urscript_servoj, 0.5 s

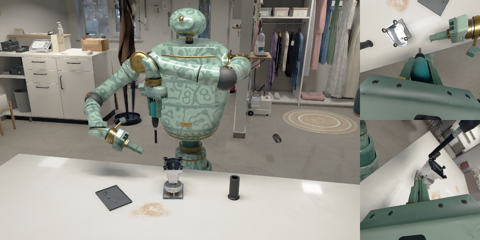R joints 22 53 -36 104 133 -70 63, 388 -161 138, -1 90 -44, 55 38 75, 2. L joints 97 -4 -81 93 134 -123 110, 366 -95 306, 0 0 -100, -50 -87 -1, 34. Torso joints 342. Base. Camera 1554 244 735, -92 -18 -35, -19 98 0
servoj([0.3803, 0.9299, -0.6218, 1.8213, 2.3225, -1.2160, 1.1023]) # right
rq_move(251) # right
servoj([1.6966, -0.0745, -1.4100, 1.6155, 2.3323, -2.1544, 1.9169]) # left
rq_move(175) # left
set_torso([0.342])
set_base([0.000, 0.000, 0.0000])

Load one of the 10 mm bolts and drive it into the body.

servoj([0.3605, 0.9872, -0.7025, 1.8270, 2.5591, -1.1175, 1.5289]) # right
rq_move(255) # right
servoj([1.6979, -0.0742, -1.4092, 1.6158, 2.3339, -2.1547, 1.9170]) # left
rq_move(198) # left
set_base([0.000, 0.000, -0.0001])
